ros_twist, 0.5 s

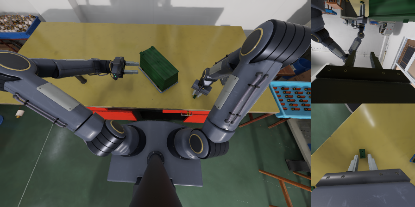R 407 -277 790, 0 0 -100, 52 85 0, 28. L 430 129 1017, 0 -100 -1, 100 0 0, 43. Base. Camera 31 3 1470, 39 2 -92, 5 -100 0

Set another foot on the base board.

right_twist: {linear: {x: -0.009, y: 0.004, z: -0.019}, angular: {x: 0.00, y: 0.00, z: 0.00}}
right_gripper: {position: 0.028}
left_twist: {linear: {x: 0.000, y: 0.000, z: 0.000}, angular: {x: 0.00, y: 0.00, z: 0.00}}
left_gripper: {position: 0.043}
cmd_vel: {linear: {x: 0.000, y: 0.000}, angular: {z: 0.000}}
